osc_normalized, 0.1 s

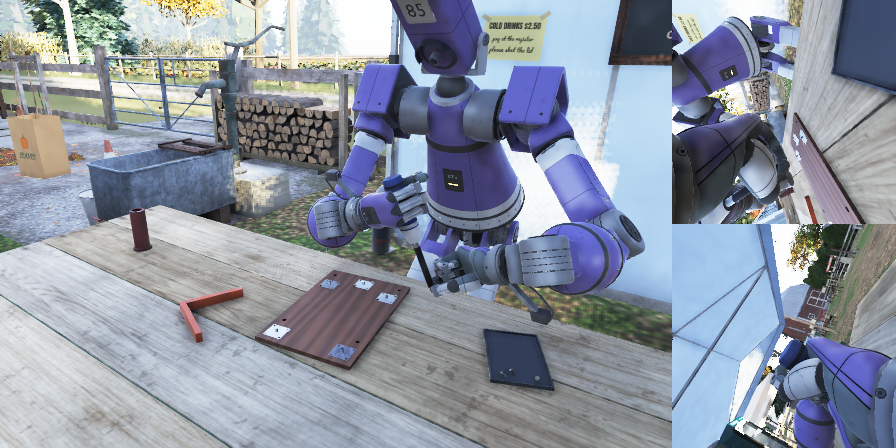R 477 132 291, -55 73 40, 82 57 10, 0, tips 35 64 103, 20 38 68, 5 37 67, -9 33 62. L 490 139 101, 37 -80 -47, 92 38 9, 0, tips 19 -41 106, 19 -53 107, 7 -45 62, -10 -43 56. Base. Camera 1186 430 498, -77 -54 -35, -58 82 0

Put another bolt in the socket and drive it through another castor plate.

[0.000, 0.000, 0.000, 0.000, 0.000, 0.000, 1.00, 0.000, 0.000, 0.000, 0.000, 0.000, 0.000, 0.000, 0.000, 0.000, 0.000, 0.000, 0.000, 0.000, 0.002, -0.005, 0.000, 0.000, 0.000, 0.99, 0.000, 0.000, 0.000, 0.000, 0.000, 0.000, 0.000, 0.000, 0.000, 0.000, 0.000, 0.000, 0.000, 0.000, 0.000]
